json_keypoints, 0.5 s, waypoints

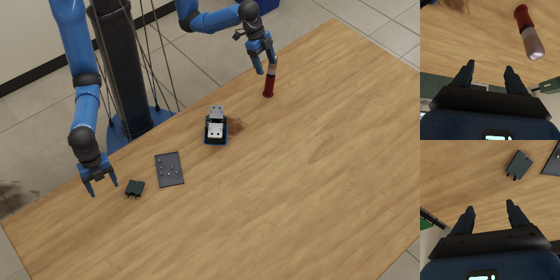R 494 -431 158, 21 -4 -98, 17 98 0, 70. L 496 305 256, 45 8 -89, -15 99 1, 67. Base. Camera 1242 -577 1359, -45 37 -81, 64 77 -1
{"right": {"points": [469.4, -426.1, 275.4, 486.4, -475.1, 158.1, 502.2, -386.0, 158.1]}, "left": {"points": [442.0, 295.3, 362.3, 489.5, 347.6, 256.0, 502.6, 261.5, 255.1]}, "base": [0.0, 0.0, 0.000]}

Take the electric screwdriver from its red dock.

{"right": {"points": [469.0, -426.1, 275.9, 486.0, -475.1, 158.6, 501.8, -386.1, 158.6]}, "left": {"points": [381.4, 351.7, 356.4, 431.5, 409.7, 254.2, 451.0, 324.8, 252.8]}, "base": [0.0, -0.1, 0.000]}
